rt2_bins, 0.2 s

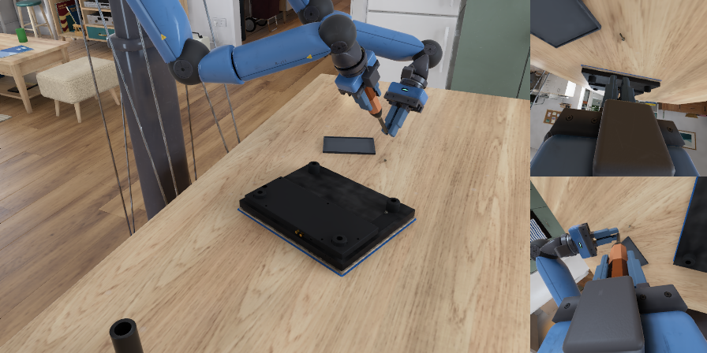R 527 110 220, 11 60 -79, -13 -78 -61, 31. L 545 219 96, -11 -65 -75, 99 -17 0, 10. Base. Camera 923 -855 638, -51 69 -52, 82 58 -4

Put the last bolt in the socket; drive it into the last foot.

0 129 124 131 128 128 128 255 128 128 128 128 128 128 229 128 128 128
